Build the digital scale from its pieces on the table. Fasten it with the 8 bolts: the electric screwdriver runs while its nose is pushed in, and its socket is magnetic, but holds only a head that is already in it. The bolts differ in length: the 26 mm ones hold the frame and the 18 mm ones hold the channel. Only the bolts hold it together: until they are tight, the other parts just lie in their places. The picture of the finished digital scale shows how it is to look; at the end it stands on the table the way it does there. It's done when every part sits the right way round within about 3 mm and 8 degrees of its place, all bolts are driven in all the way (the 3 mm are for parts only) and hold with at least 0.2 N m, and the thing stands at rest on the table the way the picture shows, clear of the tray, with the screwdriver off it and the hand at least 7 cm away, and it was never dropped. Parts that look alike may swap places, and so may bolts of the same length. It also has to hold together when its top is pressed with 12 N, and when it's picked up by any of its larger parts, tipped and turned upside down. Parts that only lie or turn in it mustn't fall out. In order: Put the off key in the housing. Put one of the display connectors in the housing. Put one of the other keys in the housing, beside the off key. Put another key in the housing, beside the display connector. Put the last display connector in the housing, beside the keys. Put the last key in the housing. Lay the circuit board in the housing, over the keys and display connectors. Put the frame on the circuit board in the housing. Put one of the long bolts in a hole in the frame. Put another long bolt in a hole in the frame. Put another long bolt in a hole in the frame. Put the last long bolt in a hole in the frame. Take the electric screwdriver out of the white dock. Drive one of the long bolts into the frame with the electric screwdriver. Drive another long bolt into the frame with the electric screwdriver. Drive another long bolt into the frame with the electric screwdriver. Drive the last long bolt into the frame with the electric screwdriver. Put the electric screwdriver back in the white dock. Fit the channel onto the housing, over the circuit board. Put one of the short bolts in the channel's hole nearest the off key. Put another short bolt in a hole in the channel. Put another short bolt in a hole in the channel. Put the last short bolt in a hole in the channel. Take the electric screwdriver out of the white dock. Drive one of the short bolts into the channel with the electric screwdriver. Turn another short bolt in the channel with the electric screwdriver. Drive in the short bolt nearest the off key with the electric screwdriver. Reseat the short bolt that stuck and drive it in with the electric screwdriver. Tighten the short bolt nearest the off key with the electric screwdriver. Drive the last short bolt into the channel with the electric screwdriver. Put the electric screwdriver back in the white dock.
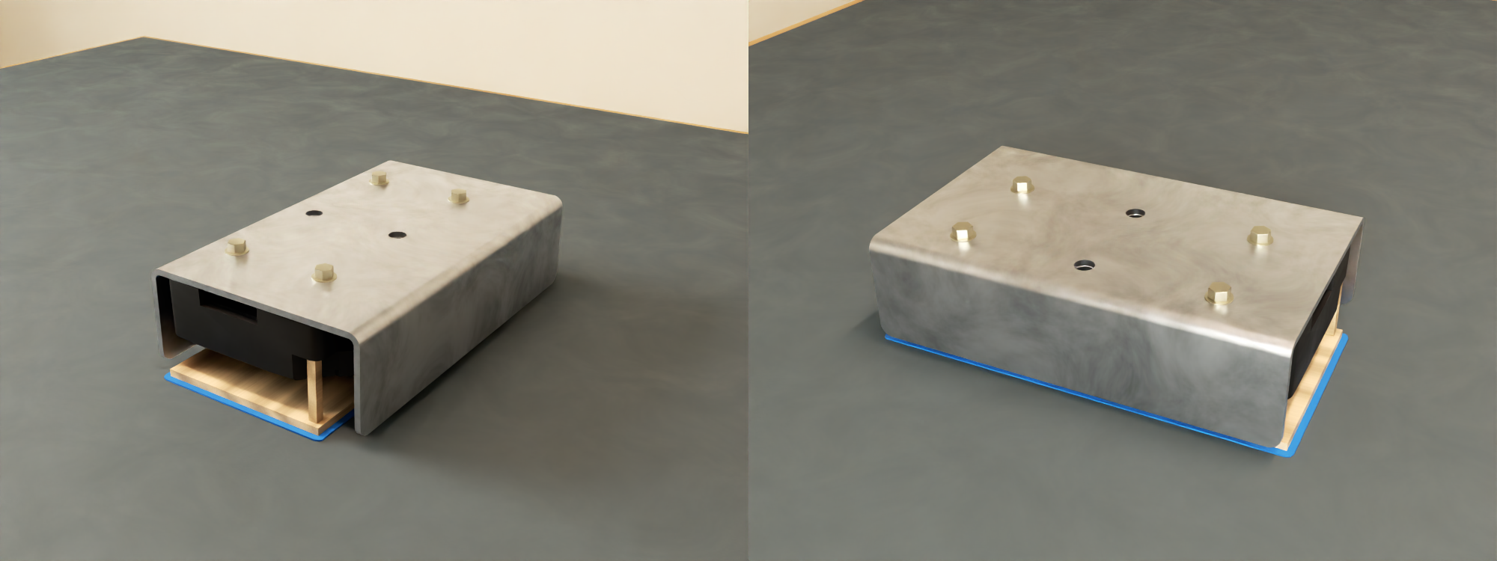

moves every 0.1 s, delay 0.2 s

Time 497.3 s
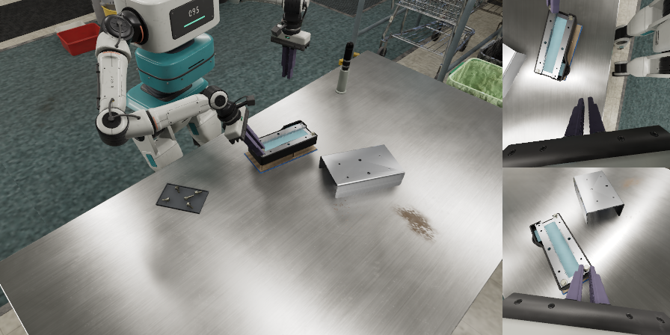C545 R512727497553584506490514401013e409671460 L535697568501600499415501552010e545654639

R500500500
hold
hold
hold
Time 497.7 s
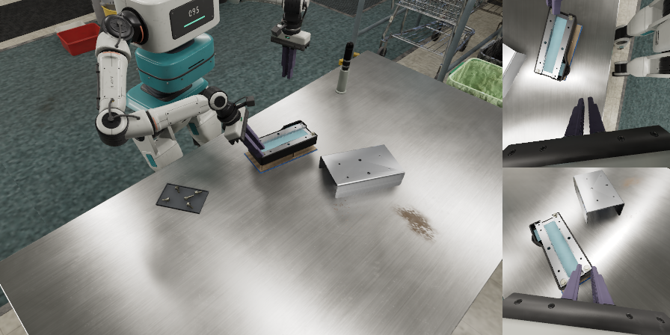C545 R512727497553584506490514401022e409671460 L535697568501600499415501552010e545654639

hold
R500498501
R499495501
R497490500
R495484498
